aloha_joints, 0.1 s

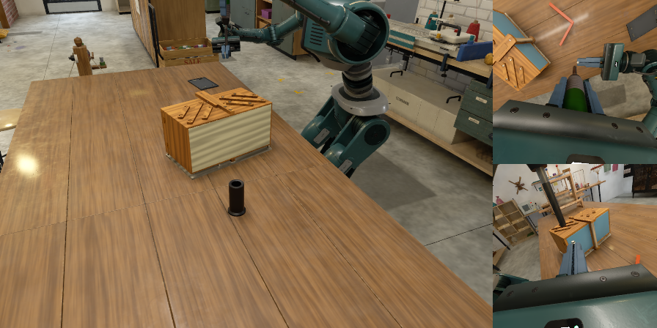R joints 36 52 -40 110 -51 49 -61, 434 -81 994, 9 98 -16, 99 -10 -7, 2. L joints 118 0 -84 67 -66 105 52, 432 -61 1152, 0 0 -100, -34 -94 0, 31. Torso joints 352. Base. Camera 506 1301 1373, -9 -84 -53, -99 11 0
[2.058, -0.008, -1.474, 1.161, -1.149, 1.835, 0.900, 0.28, 0.626, 0.907, -0.692, 1.918, -0.898, 0.853, -1.059, 0.01, 0.352, 0.000, 0.000, 0.000]

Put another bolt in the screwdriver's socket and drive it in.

[2.060, -0.010, -1.474, 1.158, -1.148, 1.838, 0.900, 0.01, 0.616, 0.880, -0.684, 1.939, -0.921, 0.826, -1.114, 0.00, 0.352, 0.000, 0.000, 0.000]
